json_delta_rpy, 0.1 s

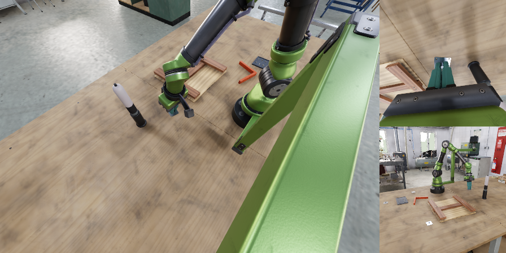R 269 246 93, 24 -3 -97, 11 99 0, 7. Camera 19 449 527, 29 -37 -88, -79 -61 0

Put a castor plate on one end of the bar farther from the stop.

{"arm": {"position": {"x": -6.9, "y": -13.9, "z": 2.0}, "rotation": {"roll": -0.2, "pitch": 0.2, "yaw": 0.8}, "grip": 0.00}}
